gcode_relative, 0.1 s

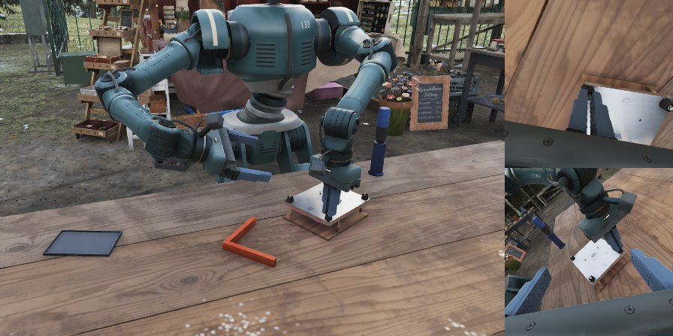R 489 -223 209, 0 95 -31, 94 -11 -32, 110. L 539 -63 77, -1 -3 -100, -94 -35 2, 6. Base. Camera 1269 -522 557, -86 31 -41, 34 94 0

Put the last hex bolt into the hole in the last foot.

T2 G91 G1 X0.0 Y0.0 Z0.0 A0.0 B0.0 C0.0 S20.0
